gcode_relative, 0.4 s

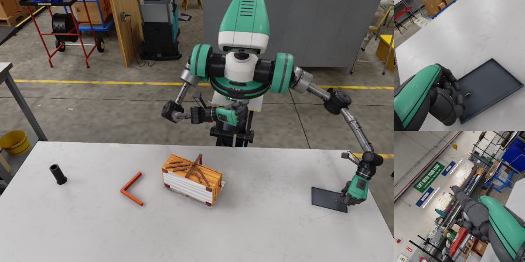R 442 88 431, -62 76 21, 79 60 14, 0, tips 68 94 80, 22 33 67, 5 30 59, -11 27 54, -27 33 65. L 493 545 23, -3 -21 -98, -99 14 0, 1, tips 17 -35 107, 18 -59 108, 7 -43 74, -10 -40 66, -21 -39 59. Base. Camera 1273 101 1053, -70 -19 -69, -26 97 -1

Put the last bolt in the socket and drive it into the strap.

T2 G91 G1 X-1.3 Y-1.5 Z-6.6 A0.1 B0.5 C0.5 S0.9
